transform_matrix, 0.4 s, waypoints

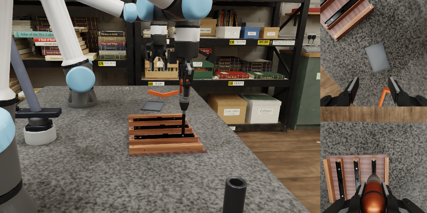R 490 -66 193, 0 -1 -100, 0 -100 1, 34. L 441 364 202, 0 -1 -100, -82 57 -1, 63. Camera 337 -841 379, 9 95 -30, 100 -9 1
right matrix: 1.000 0.002 0.001 0.490 0.002 -1.000 -0.010 -0.066 0.001 0.010 -1.000 0.193; gripper: 0.034
left matrix: -0.573 -0.819 0.001 0.441 -0.819 0.573 -0.009 0.364 0.007 -0.006 -1.000 0.202; gripper: 0.063

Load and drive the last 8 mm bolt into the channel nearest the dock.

right matrix: 1.000 0.004 0.002 0.490 0.004 -1.000 -0.008 -0.066 0.002 0.008 -1.000 0.191; gripper: 0.000
